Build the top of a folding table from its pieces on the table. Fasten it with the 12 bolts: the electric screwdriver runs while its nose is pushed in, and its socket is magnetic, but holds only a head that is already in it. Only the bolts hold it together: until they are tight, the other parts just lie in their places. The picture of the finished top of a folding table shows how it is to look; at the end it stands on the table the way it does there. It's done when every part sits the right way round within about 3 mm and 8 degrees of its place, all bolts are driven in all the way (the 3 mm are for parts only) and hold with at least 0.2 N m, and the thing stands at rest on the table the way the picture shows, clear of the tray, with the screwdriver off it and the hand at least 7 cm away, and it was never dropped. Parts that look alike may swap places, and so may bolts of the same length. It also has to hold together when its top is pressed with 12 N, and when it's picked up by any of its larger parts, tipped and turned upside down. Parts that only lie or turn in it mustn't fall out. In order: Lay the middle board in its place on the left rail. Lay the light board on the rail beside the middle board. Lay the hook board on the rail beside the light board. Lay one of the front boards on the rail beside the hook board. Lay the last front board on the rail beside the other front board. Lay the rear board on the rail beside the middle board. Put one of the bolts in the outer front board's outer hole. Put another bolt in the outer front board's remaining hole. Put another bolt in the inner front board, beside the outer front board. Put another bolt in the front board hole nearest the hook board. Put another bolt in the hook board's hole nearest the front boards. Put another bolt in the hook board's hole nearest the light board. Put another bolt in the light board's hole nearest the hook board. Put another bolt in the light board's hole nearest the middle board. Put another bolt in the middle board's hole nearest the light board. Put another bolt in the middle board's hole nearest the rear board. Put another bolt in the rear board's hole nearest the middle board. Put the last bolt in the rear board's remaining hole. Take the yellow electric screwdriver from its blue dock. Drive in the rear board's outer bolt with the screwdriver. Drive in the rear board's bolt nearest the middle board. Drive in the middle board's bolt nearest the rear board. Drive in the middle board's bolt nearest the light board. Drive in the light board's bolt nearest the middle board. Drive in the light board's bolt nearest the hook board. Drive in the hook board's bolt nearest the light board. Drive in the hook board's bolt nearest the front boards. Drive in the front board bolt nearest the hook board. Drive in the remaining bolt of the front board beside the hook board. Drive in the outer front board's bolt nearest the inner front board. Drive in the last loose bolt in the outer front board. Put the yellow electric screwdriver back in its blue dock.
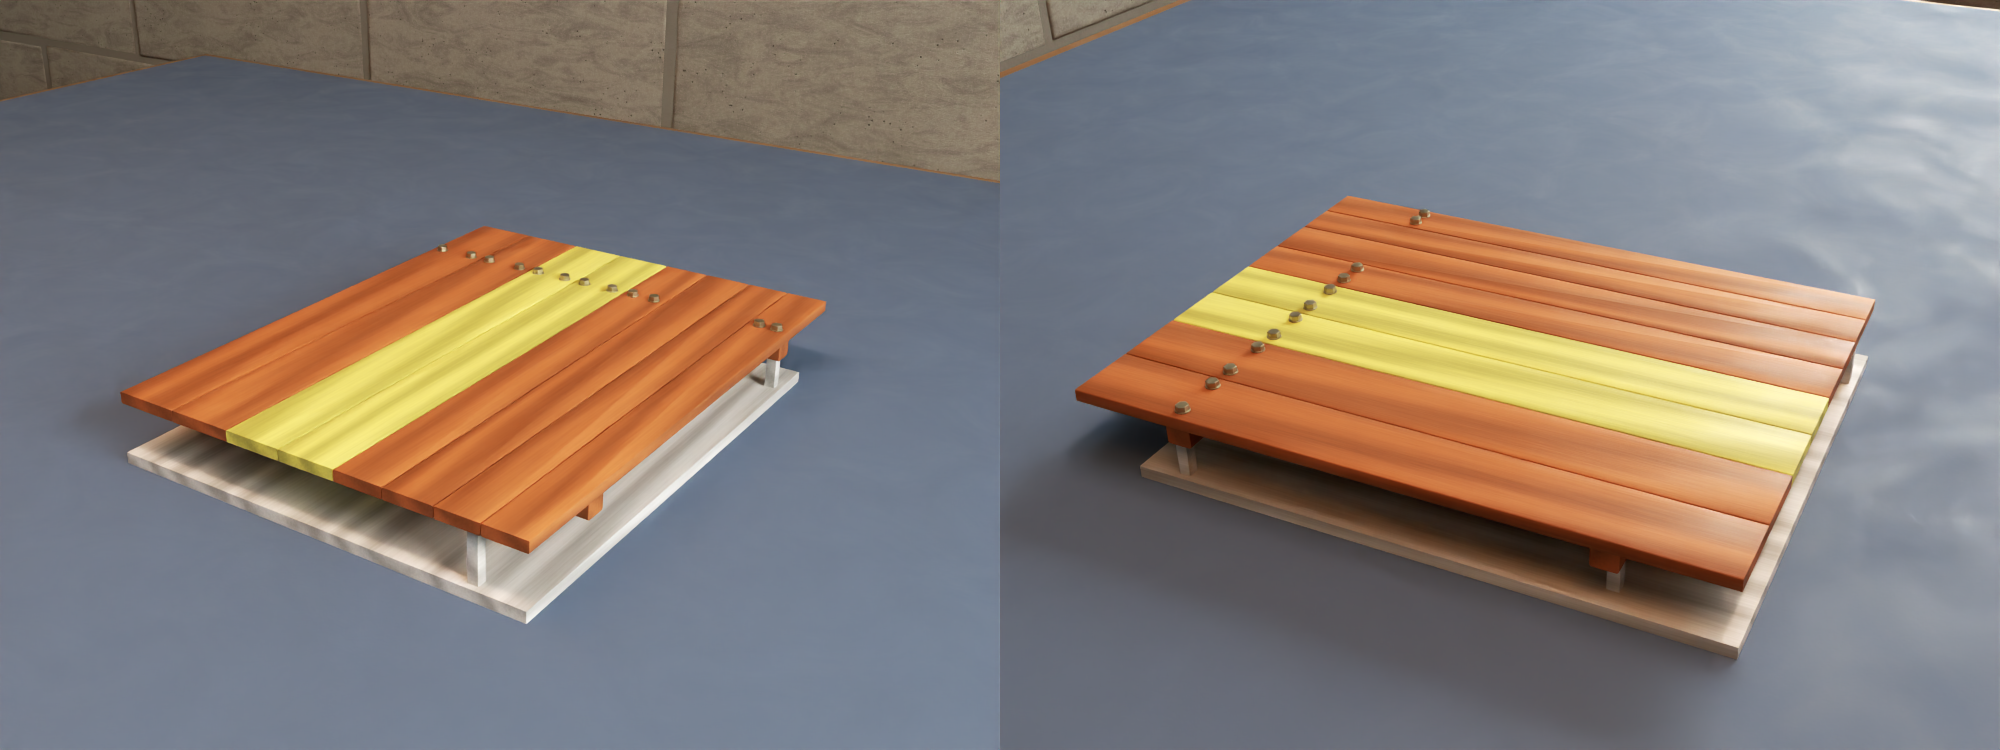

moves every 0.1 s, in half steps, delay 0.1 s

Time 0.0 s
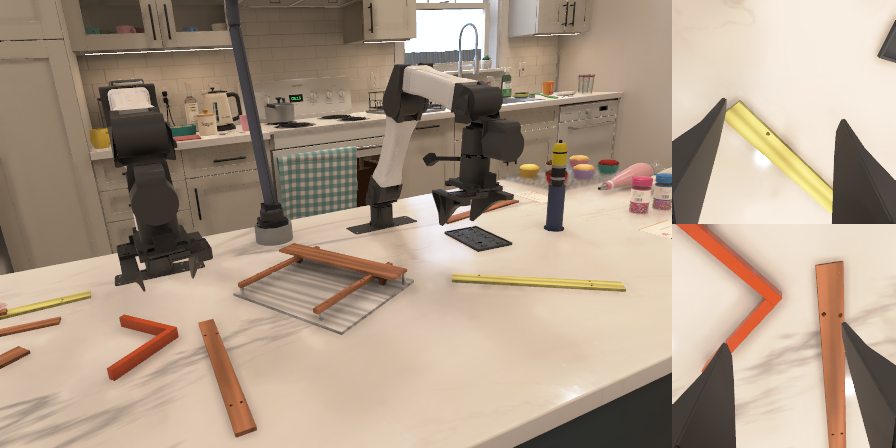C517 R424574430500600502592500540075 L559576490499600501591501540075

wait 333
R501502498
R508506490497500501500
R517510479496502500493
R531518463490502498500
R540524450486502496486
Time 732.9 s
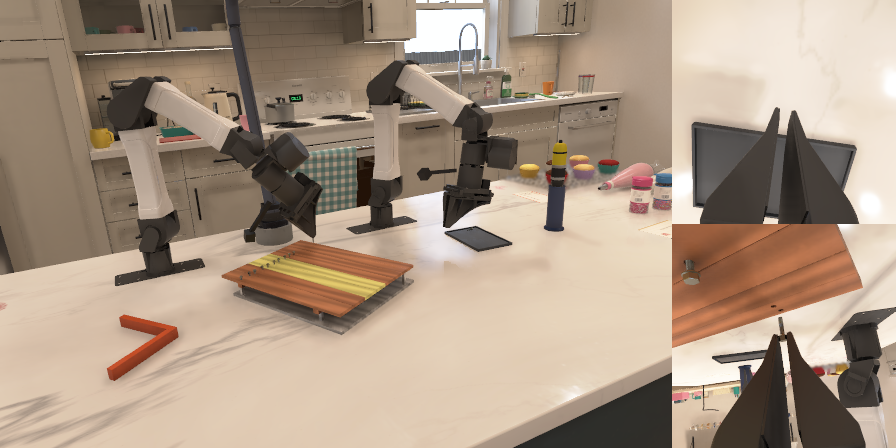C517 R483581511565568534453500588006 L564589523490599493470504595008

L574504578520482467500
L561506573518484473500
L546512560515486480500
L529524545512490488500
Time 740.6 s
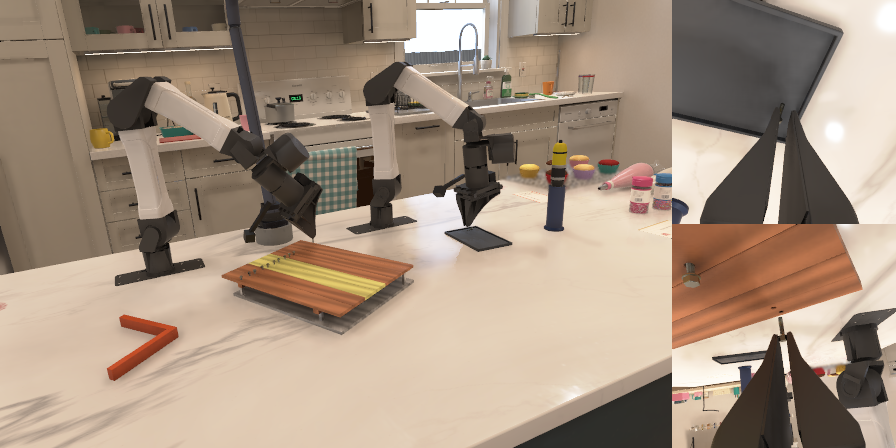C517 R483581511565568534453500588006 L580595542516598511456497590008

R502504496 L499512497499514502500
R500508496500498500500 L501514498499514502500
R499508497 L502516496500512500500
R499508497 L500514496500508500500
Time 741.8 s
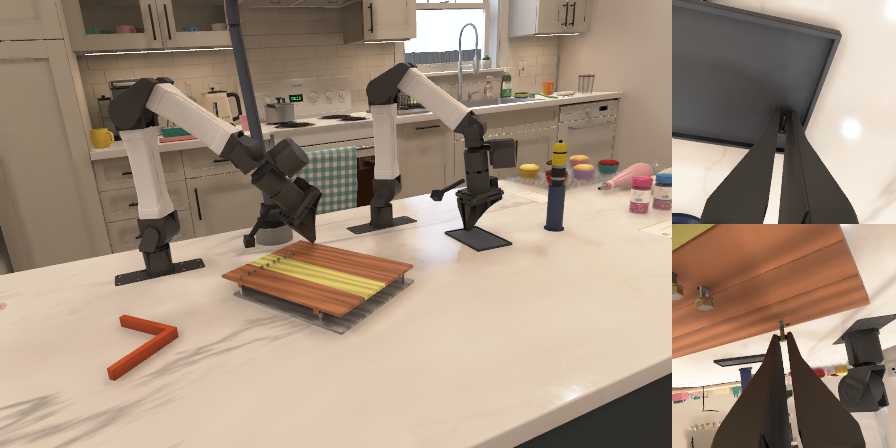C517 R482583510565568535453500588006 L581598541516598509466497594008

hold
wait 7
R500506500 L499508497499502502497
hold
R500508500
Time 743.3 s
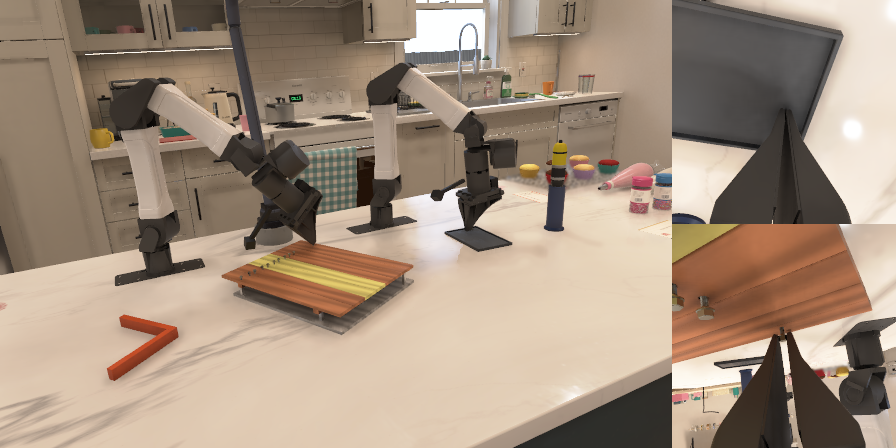C517 R483584510565568535452500588006 L581598541516598509466497594001

R500504500500500500505 L496508498501500503507
R500504500500500500497
hold
R500504500500500500497 L497508501
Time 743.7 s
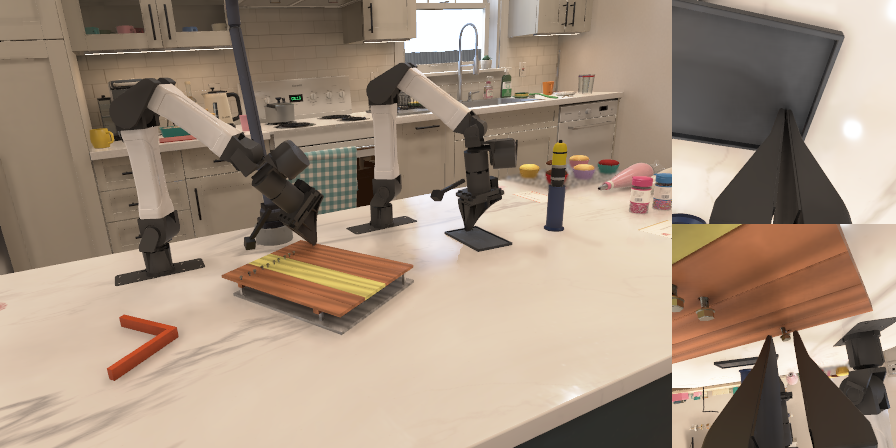C517 R483585510565568535452500588015 L581598541516598509466497594002

hold
hold
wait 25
R502496496 L497500501500500500500
R505484493499500497500 L500490500
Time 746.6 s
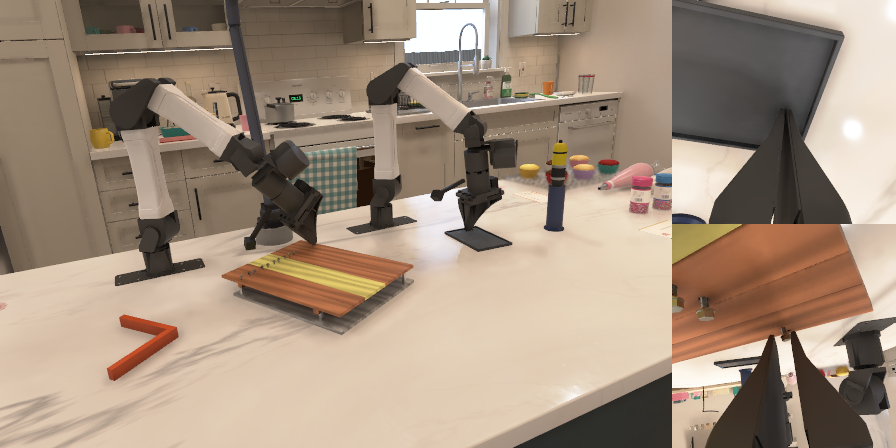C517 R483584510565568535453501588011 L581598541516598508466497594002

R508474482494502493500 L499480493498504499500
R508468466491506490500 L501470483496510498500
R507464442485512483500 L506468470494520500500
R506464424479514478500 L508470454491532501500
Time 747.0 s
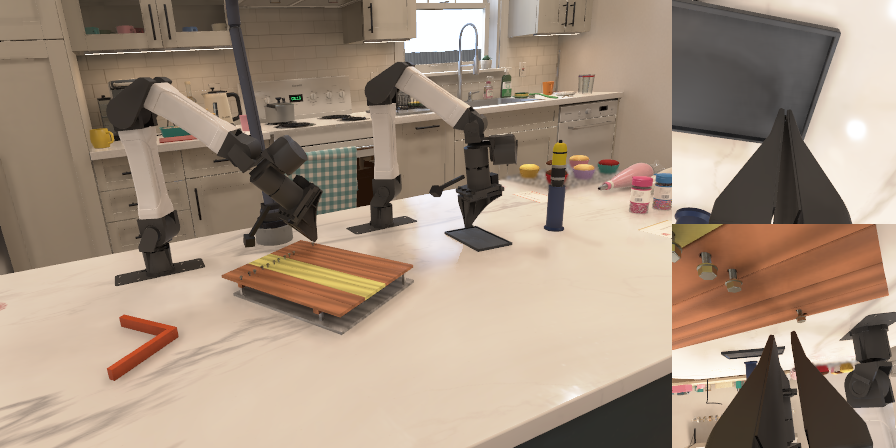C517 R483581505568567530455506589011 L580595539516599507470498595002

R500470407473518476500 L510478439487542501500
R495478398471520477500 L510486428483550499500
R484480394470522479500 L509492421482556497500
R476474397468522478500 L506494418482558497500
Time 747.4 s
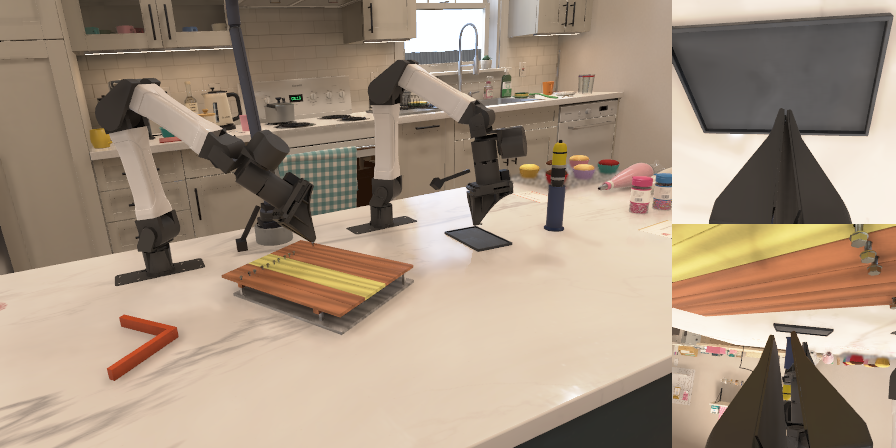C517 R483575487581559509469529591011 L582591527516598492499508600002

R470470401467522480500 L502492416482558497500
R469470403466524482500 L501490414483556495500
R463470402466526484500 L495490413481556494500
R452470402465526485500 L489492411481558494500
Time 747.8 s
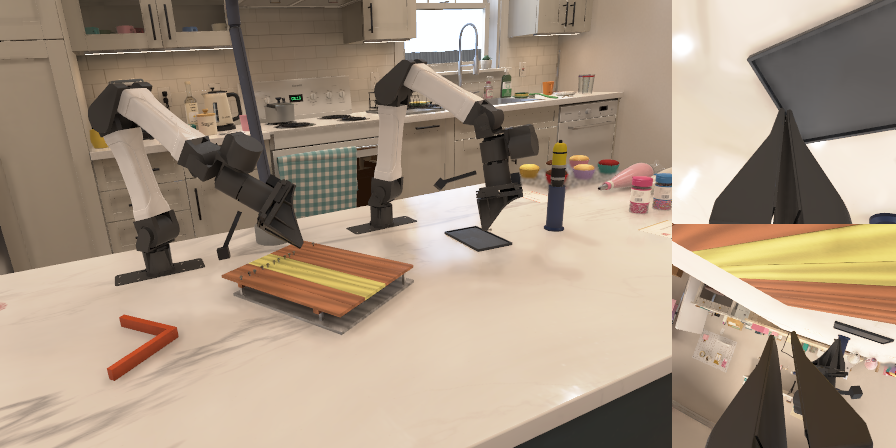C517 R477570467587547483488551585011 L582589511512596475538519591002

R441466406464528487500 L483494411480558492500
R439462412463528489500 L481494410480556492500
R436462419464528492500 L475494409480556492500
R433466427466530492500 L473494409480558492500
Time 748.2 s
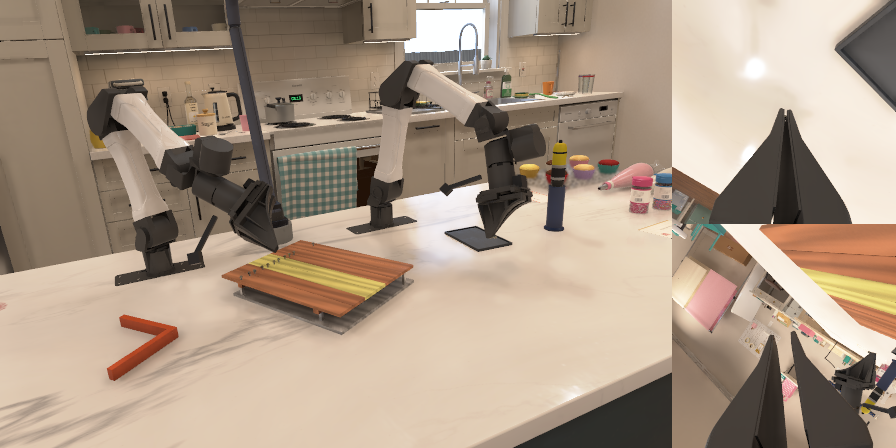C517 R466563448584533457508571570011 L579588493504591459570527566002

R442476437472526495500 L465494412478558491500
R458488446477522497500 L463494413476556490500
R480494455486514498500 L456494412476554490500
R502498464492508499503 L454492412476554490500
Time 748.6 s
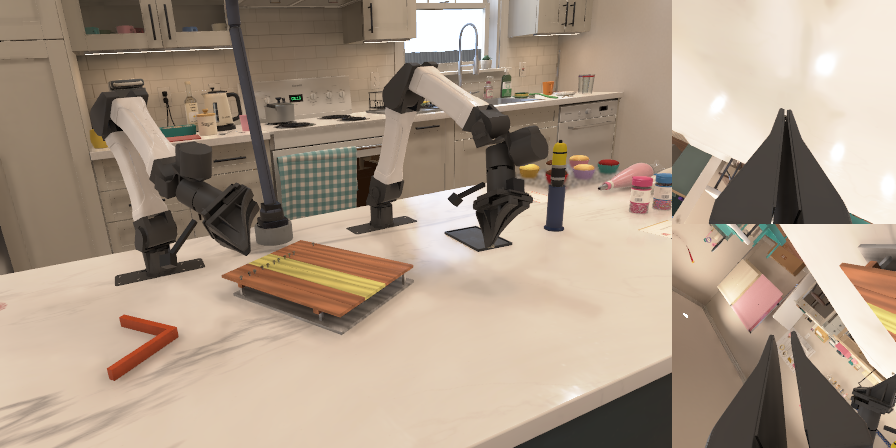C517 R456560436576522439520582554011 L572587476491584447591529530002

R511500474496504500500 L449492414476554490500
R513500484 L448492416474554489500
R509498489 L442490420472554488500
L436488424472554488500
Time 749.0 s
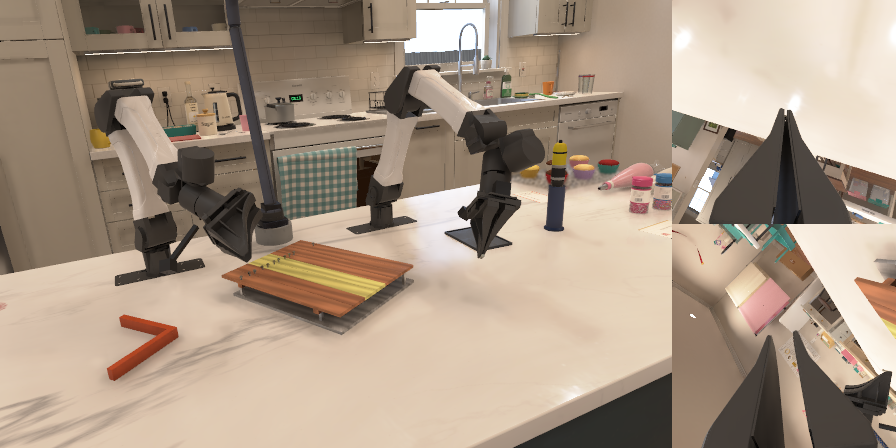C517 R458560433575521437521583552014 L562586460475576440597524490002

R502496496 L429488425470554488500
L426492424470554490500
L422492428469552491500
L418490431469550491500
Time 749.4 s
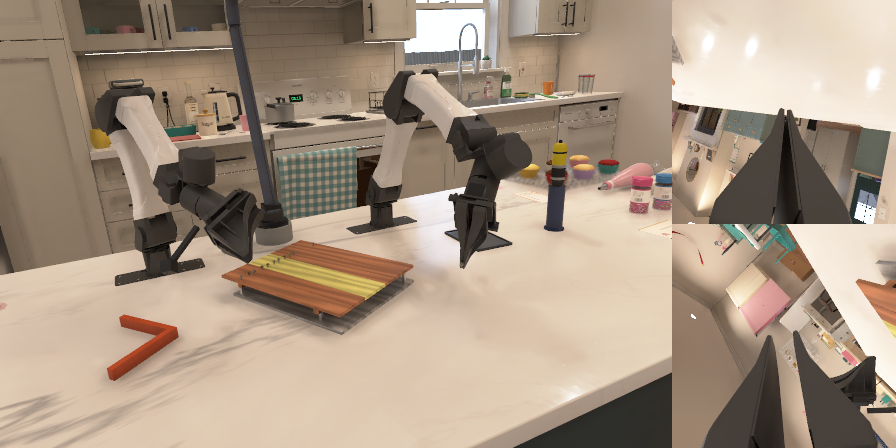C517 R458561432575521437521583552014 L548583445458566438587511453002

L413488438467550491500
L409488443464550492500
L405486447464550492500
L404484449466548492500
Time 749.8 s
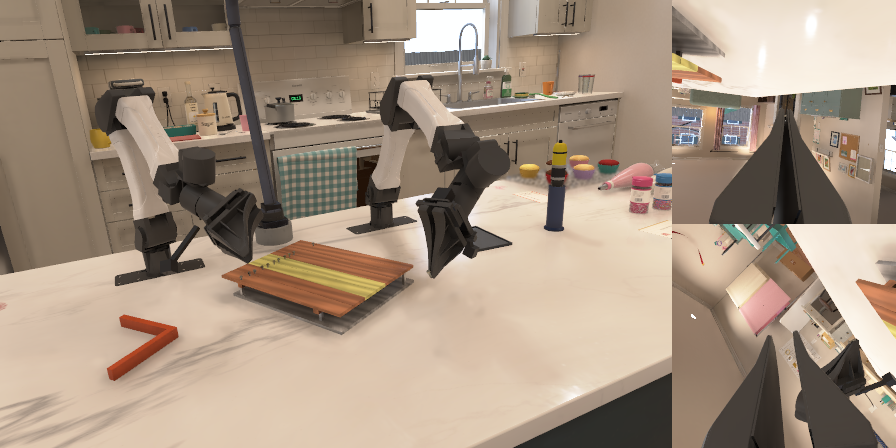C517 R458561432575521437521583552014 L531581434441555441566492426002

L402480450464548494500
L400480459463548495500
L400480465464546498500
L399484467464544498500
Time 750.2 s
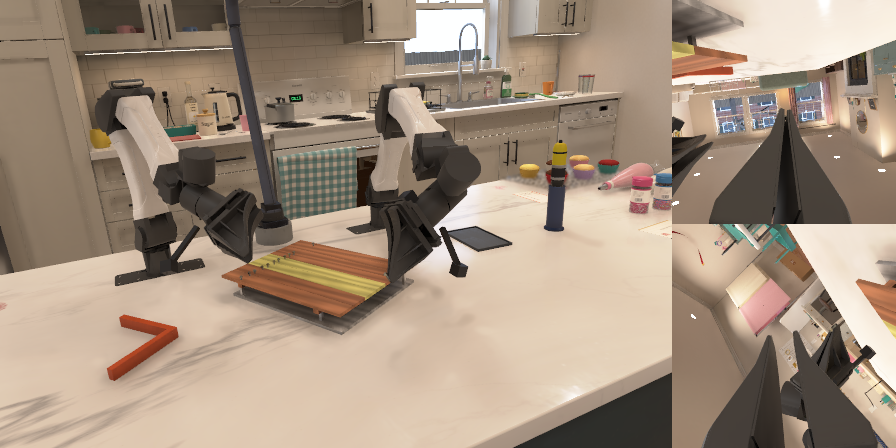C517 R458561432575521437521583552014 L511577425425544451539470413002

L395486471461544499500
L391488481461544501500
L392486490462542502500
L393480497462540504500
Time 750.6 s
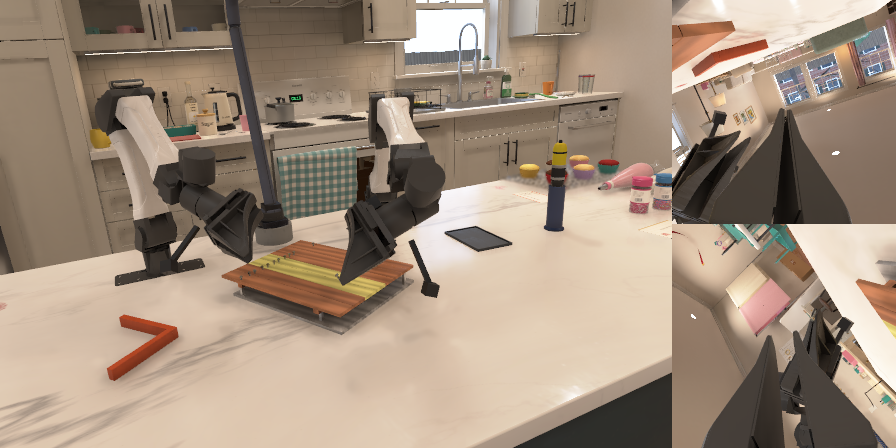C517 R458561432575521437521583552014 L491574421412533465513447416002

L394478506462540504500
L394484515461540505500
L401488515463536506500
L412494513469532507500
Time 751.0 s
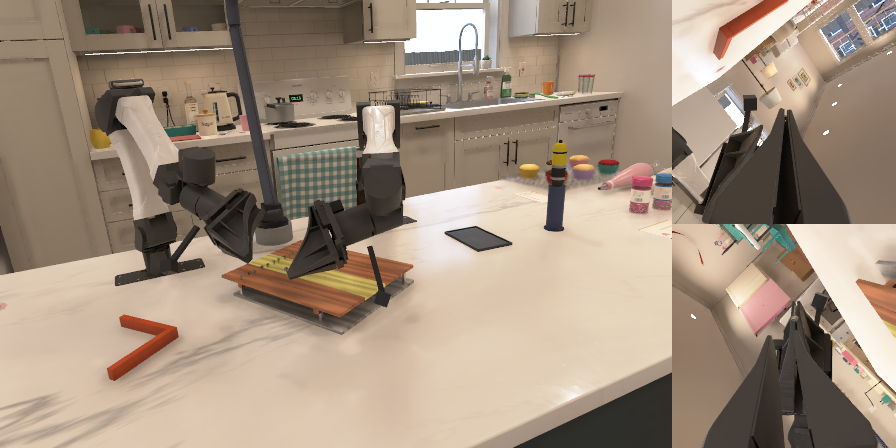C517 R458561432575521437521583552014 L470570422404524482494427432002

L432494508476524505500
L454494507483516504500
L474496506492510503500
hold
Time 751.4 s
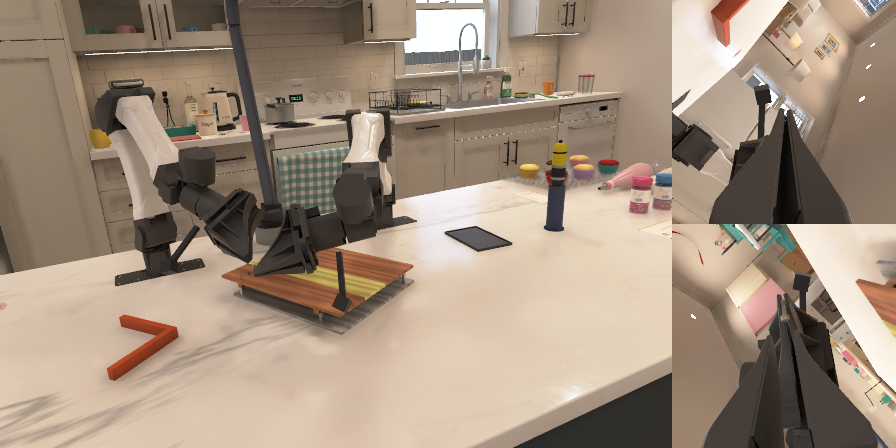C517 R458561432575521437521583552014 L458568424402519493488418445002

hold
hold
hold
L496504500
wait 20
R502496496
R502498494500502500500
R504500491503502499500
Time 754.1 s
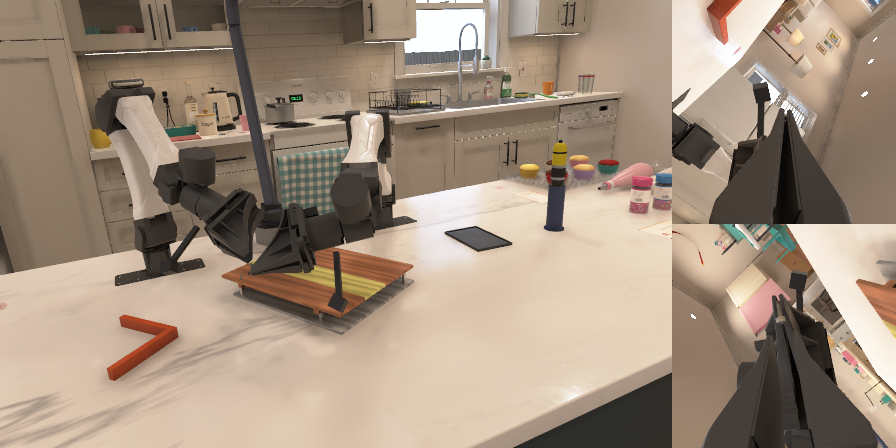C517 R458561432575521437521583552014 L458568424402518494488417445002

R504502486
R508504486503502499500
R508502486503504499500
R508500486
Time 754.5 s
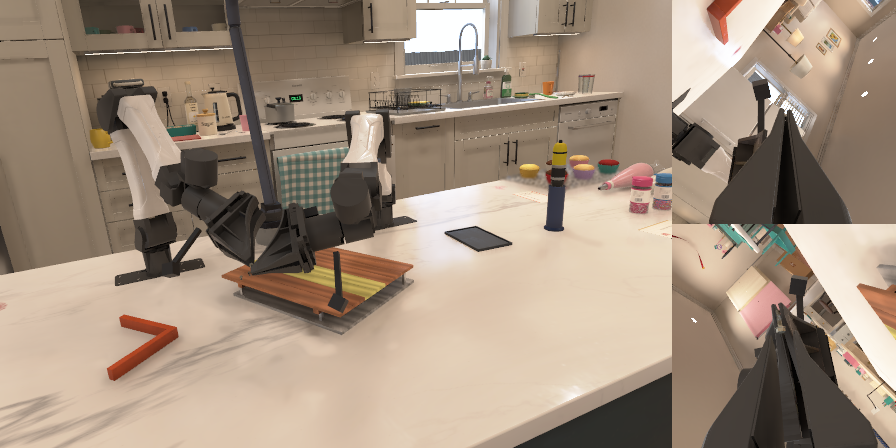C517 R459562430574522437522582553014 L458568424402518494488417445002

R505498489
R504500495
hold
hold
hold
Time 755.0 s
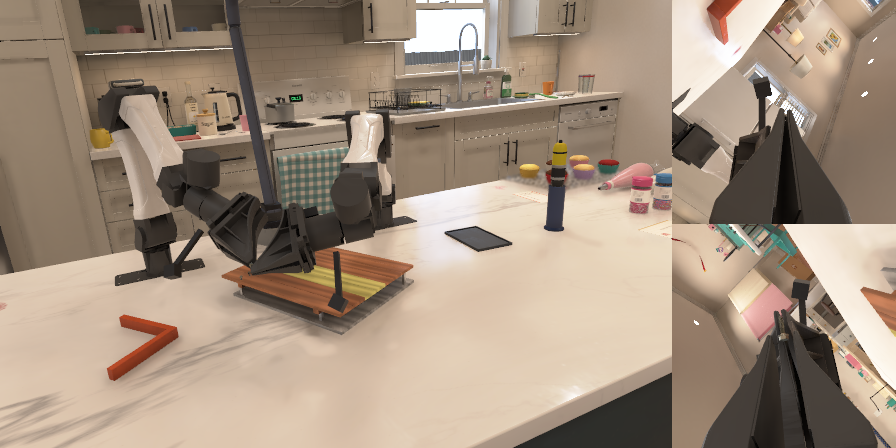C517 R460562429574522436522582553014 L458568424402518494488417445002

R502496496
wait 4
R499496502501500498500
R498496506501498498500
R498496506
R500498506
R500502500
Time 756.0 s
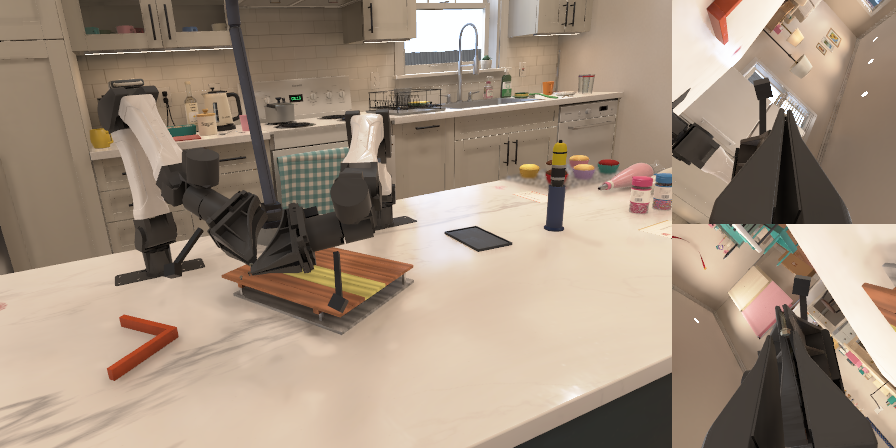C517 R460561430575521437522581554014 L458568424402518494488417445002

R504506495
R506506496
R504502495
R503498497500502500500
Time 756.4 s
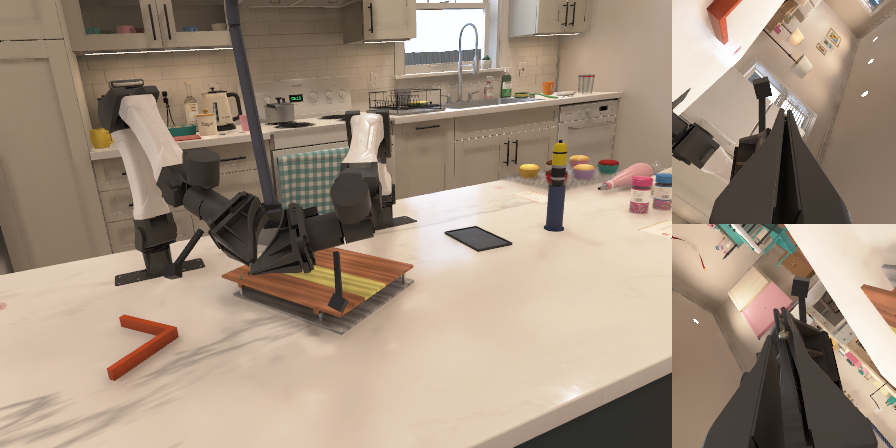C517 R460562429574522437522581554014 L458568424402518494488417445002

R505496498
hold
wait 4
R501498498
R498498499500500500497
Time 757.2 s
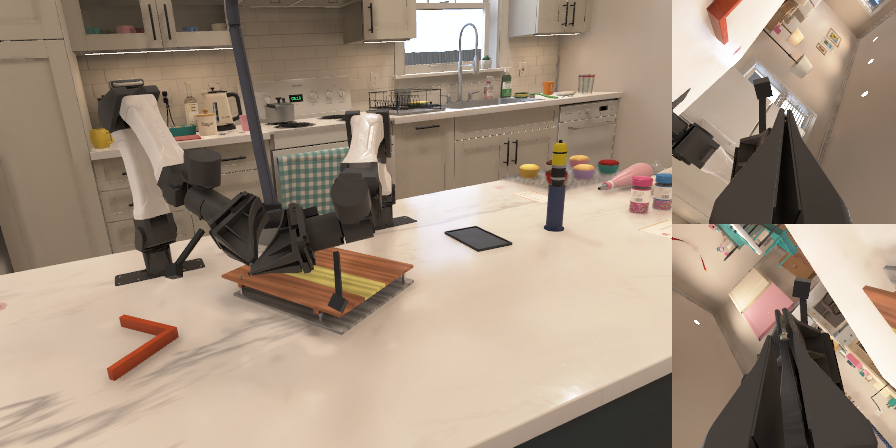C517 R460562429574522436522581554014 L458568424402518494488417445002

hold
R500498500500500500497
hold
R502496501498500499497
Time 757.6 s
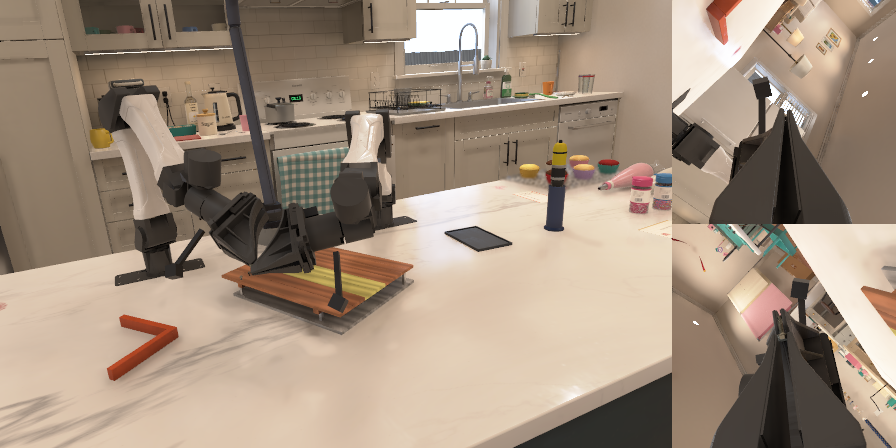C517 R460562429574522436522581554007 L458568424402518494488417446002

hold
R499496497
R499496497498500499507
hold
hold
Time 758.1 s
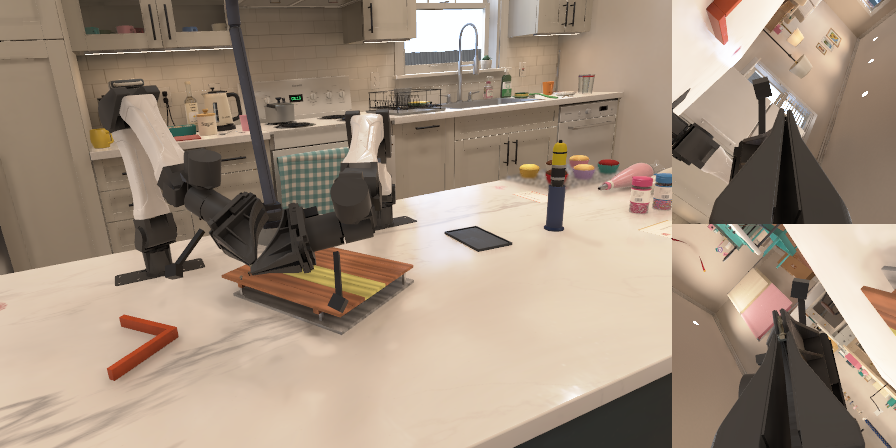C517 R460562429574522436522581554006 L458568424402518494488417446002

hold
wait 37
L497506503500502500514
L497506503500502500507
L497506503501502498497
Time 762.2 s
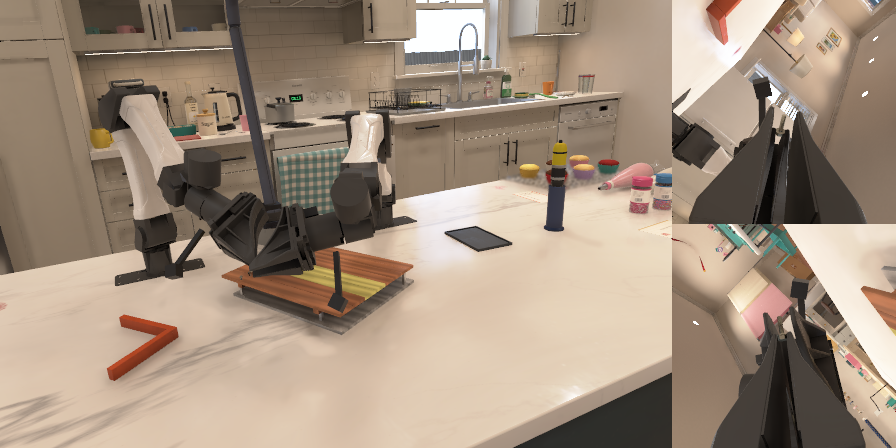C517 R460562429574522436522581554006 L458567424402518494488417446016

hold
R498496499 L500504500502500501500
R493494501500500500500 L508500497500500500497
R492494508500498500500 L516500498500498500500
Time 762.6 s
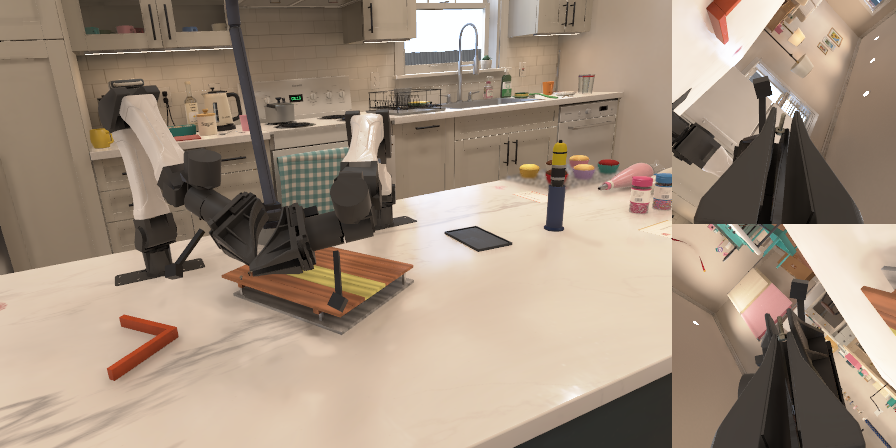C517 R460562429574522436522581554006 L458567423402518494488417446012

R497496518502494501500 L533498499503494497500
R510504528507488503500 L552498500508488492508
R524514536514484508500 L570490503512480486500
R543524548519476512500 L582482510515472480508
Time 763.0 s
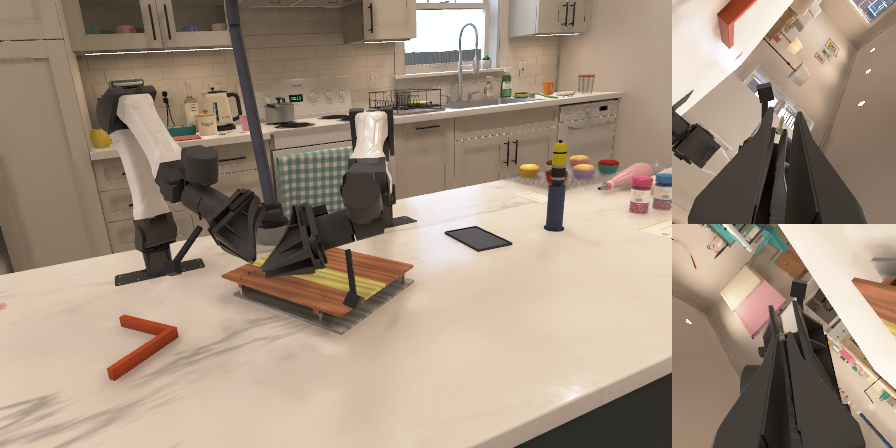C517 R461562432577525441518580558006 L466568423403523489488420442016

R559526561521470513500 L592480519519466475500
R566528571524466514500 L597486527524460473507
R566532582527464518500 L600496540527458472500
R560532586527464518500 L598502551527460472507
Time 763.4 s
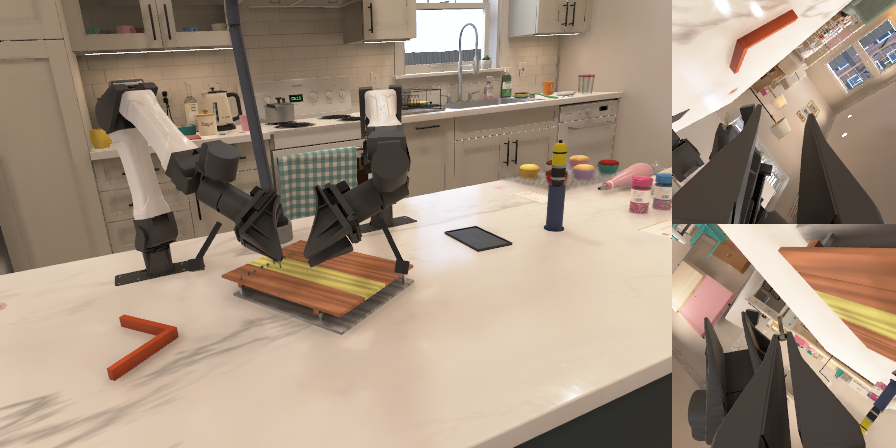C517 R472568445584540463497570571006 L484566427414541472491431428031

R553532591528464520500 L596504560524462473500
R547528595528466520500 L594504565523462475506
R539524599528466520500 L591500568523464477500
R533522603528466520500 L587498571521466476506
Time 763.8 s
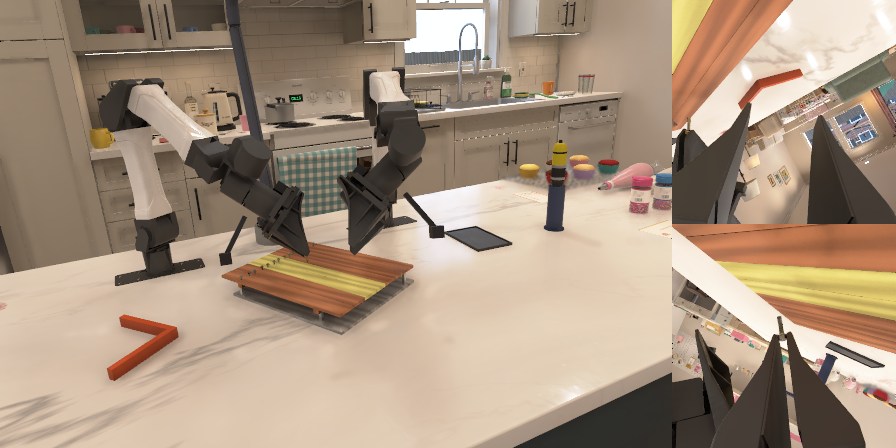C517 R483573463583556492471554579006 L503567439432561460500445416044

R525520606529468523500 L583498576521468476500
R518518607529468525500 L580500579520466478505
R509516608528468527500 L583502571518464482500
R500514608526470526500 L589504561514460486500
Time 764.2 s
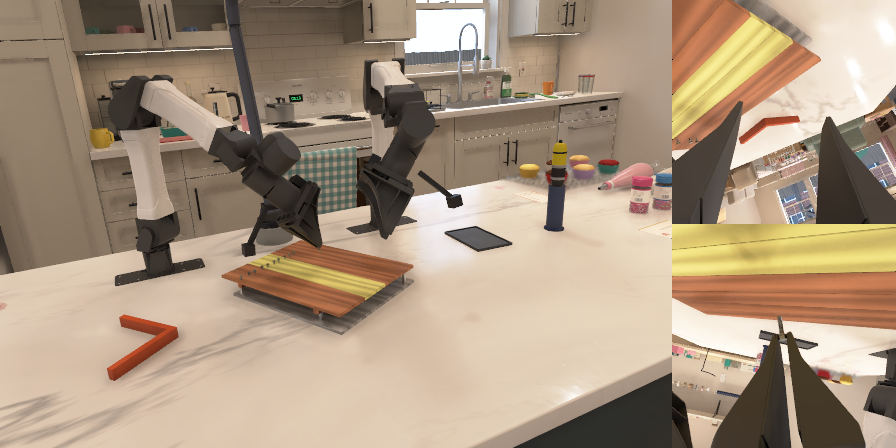C517 R487577484572566522446532578006 L519567453452576456512456411055

R490510606526472526500 L597502543508454492500
R482508596524476525500 L602500531501450498500
R483508582519480521500 L607498525497446503500
R486512564514484514500 L607496525494442504500
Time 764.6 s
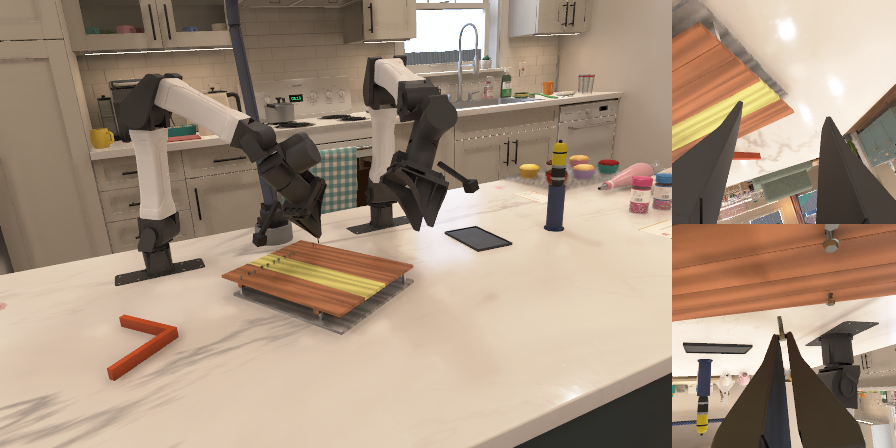C517 R486579504554571545429509570006 L539568461471580448538459417055

R490518544509490510500 L608494527493440506500
R494520526 L605494533491442507500
R496520514 L603496539488442508500
R497516507 L599496543488440508500
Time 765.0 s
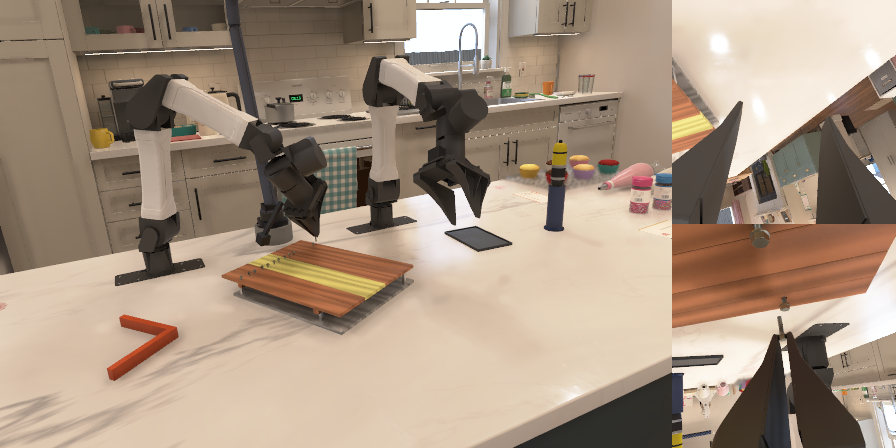C517 R484581511548571552425502566006 L560567467492576436569458441055

L597494547488440508500
L596490551486442507500
L595490557484442506500
L593490563484442508500
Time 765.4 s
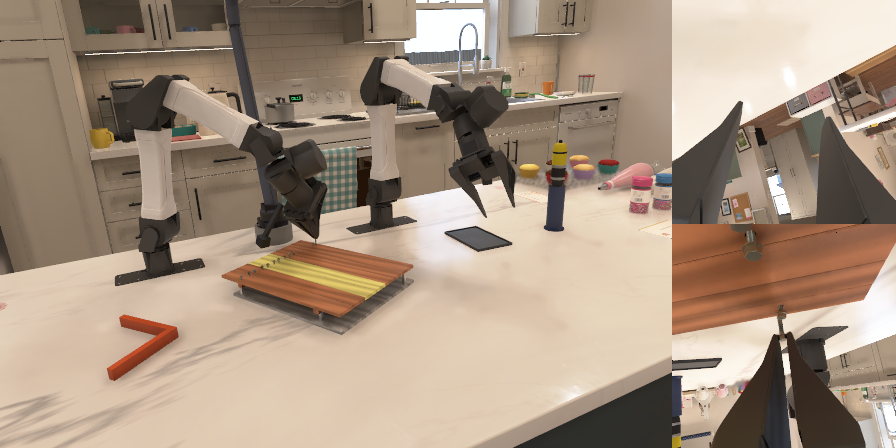C517 R484582512548571552425502566006 L580566476515571431588459477055

L586490568482440508500
L578488572480442507500
L572486576478442506500
L570486577476444505500
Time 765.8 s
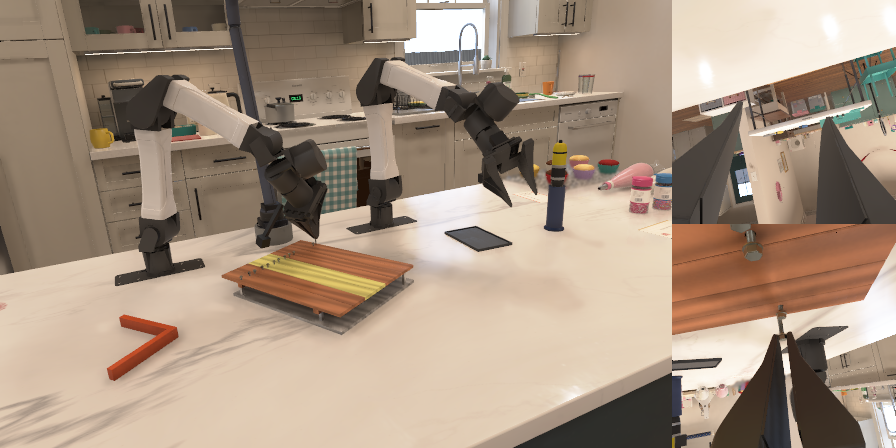C517 R484582512548571552425502566006 L596564490539564433591463518055

L567490578475444503500
L563496578475444503500
L559496583473444502500
L553492587473446502500
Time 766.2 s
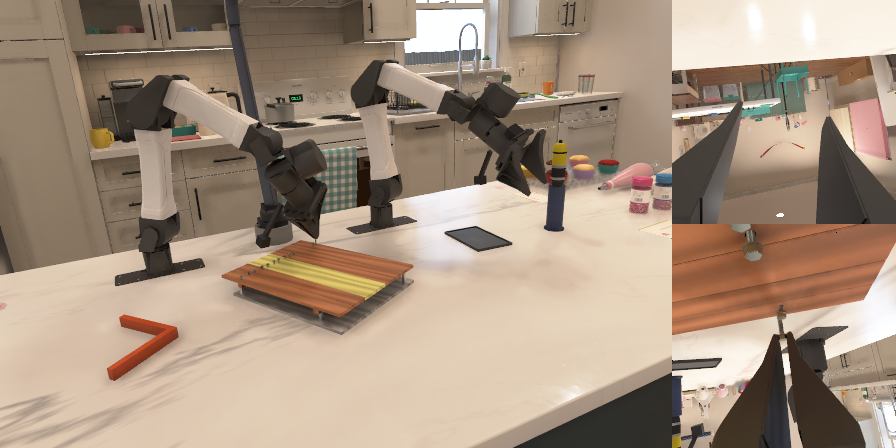C517 R484582512548571552425502566006 L610563505562555443577472557055

L549484590472446499500
L546482588468446498500
L540484590469448496500
L536490586472450495500
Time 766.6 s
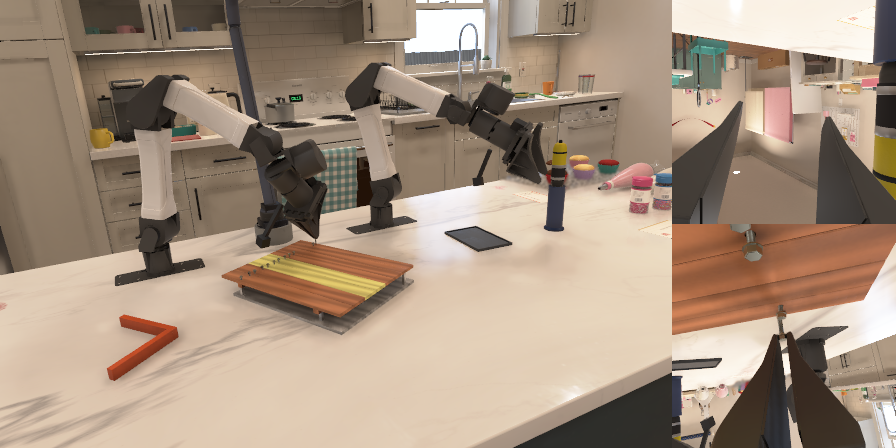C517 R484582512548571552425502566006 L619560523580544460550487585055

L536496576476458496500
L534502558479468498500
L536504534486478496500
L534508516493488497500
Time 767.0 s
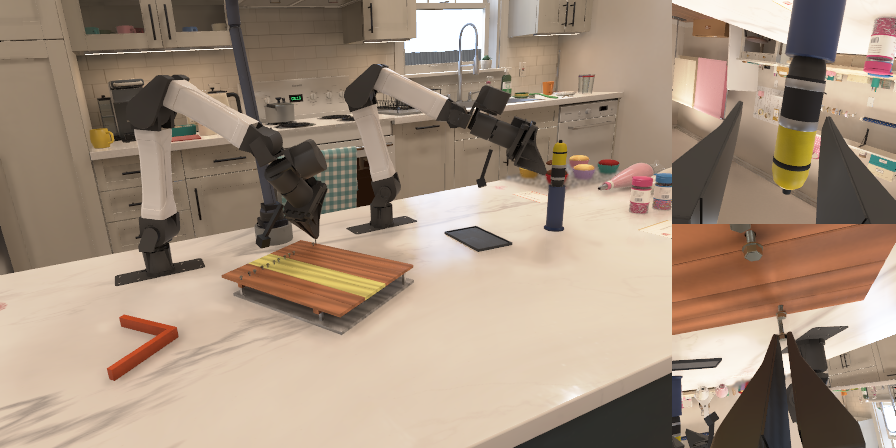C517 R484582512548571552425502566006 L626559536590537476526500597055

L526512504
L521508502
hold
hold
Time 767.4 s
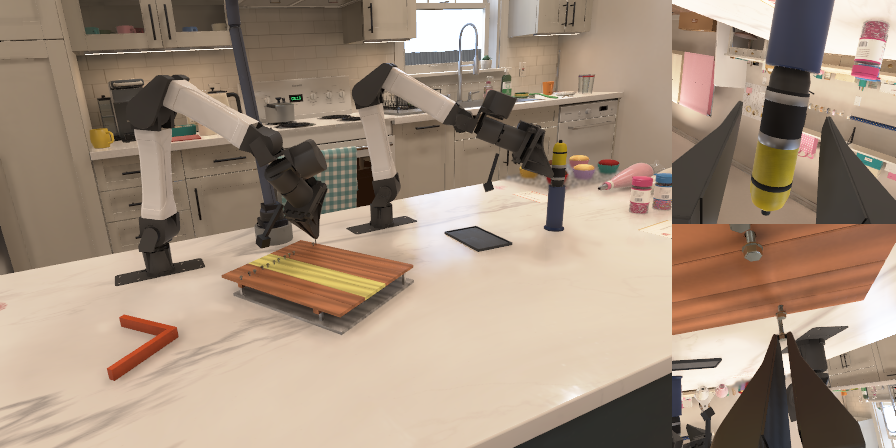C517 R484582512548571552425502566006 L631562537590537478523501597055

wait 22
R501504503
R501502503500500500500
R502502505
R502504505
R500508504
R499510502
